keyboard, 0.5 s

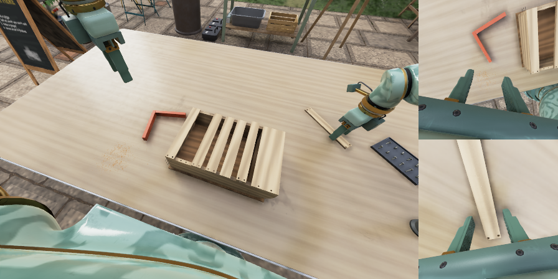R 465 441 312, 0 100 0, 92 0 40, 50. L -213 216 338, 0 100 0, 67 0 -74, 50. Base. Head 18 57. Camera 462, 0 84 55, 100 0 0

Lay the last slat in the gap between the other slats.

R> a1 f6 w1 x40
